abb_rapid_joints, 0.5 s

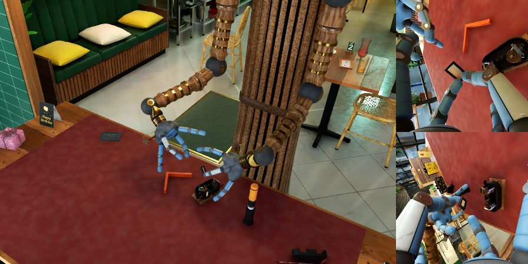R joints 30 0 -8 82 59 -90 140, 565 -169 227, 24 83 -51, -90 0 -43, 42, tips 0 -31 179, 146 0 158, 0 31 179, -146 0 158. L joints 9 -2 -16 79 56 -64 -29, 559 -38 174, 22 -78 -58, -91 5 -42, 5, tips 0 13 177, 115 0 177, 0 -12 176, -116 0 177. Torso joints 703. Base. Camera 1633 504 1267, -71 -40 -58, -51 86 4
T_ROB_R: MoveAbsJ [29.5,-0.1,-8.4,81.8,58.7,-89.9,140.1], vmax, fine, tool0;
T_ROB_R: g_MoveTo 42.0;
T_ROB_R: Set_thumb [0.0,-31.0,178.6];
T_ROB_R: Set_index [145.6,-0.1,157.9];
T_ROB_R: Set_middle [0.2,30.7,178.5];
T_ROB_R: Set_ring [-145.9,-0.2,157.6];
T_ROB_L: MoveAbsJ [9.2,-2.3,-16.1,79.2,56.2,-64.0,-28.8], vmax, fine, tool0;
T_ROB_L: g_MoveTo 5.0;
T_ROB_L: Set_thumb [0.0,12.7,176.5];
T_ROB_L: Set_index [115.3,0.2,176.7];
T_ROB_L: Set_middle [0.5,-11.9,175.8];
T_ROB_L: Set_ring [-115.9,0.2,177.2];
Set_torso [702.5];
Set_base [0.0,0.0,0.0];

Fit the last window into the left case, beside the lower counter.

T_ROB_R: MoveAbsJ [26.8,0.4,-10.7,78.4,59.6,-83.7,139.5], vmax, fine, tool0;
T_ROB_R: Set_index [145.9,-0.1,157.6];
T_ROB_R: Set_ring [-145.8,-0.2,157.7];
T_ROB_L: MoveAbsJ [6.6,3.6,-18.3,70.5,62.1,-58.1,-29.1], vmax, fine, tool0;
T_ROB_L: g_MoveTo 0.0;
T_ROB_L: Set_thumb [0.0,8.2,173.9];
T_ROB_L: Set_index [115.4,0.3,176.7];
T_ROB_L: Set_middle [0.5,-5.2,172.0];
T_ROB_L: Set_ring [-115.6,0.2,177.4];
Set_base [-0.1,-0.2,0.0];
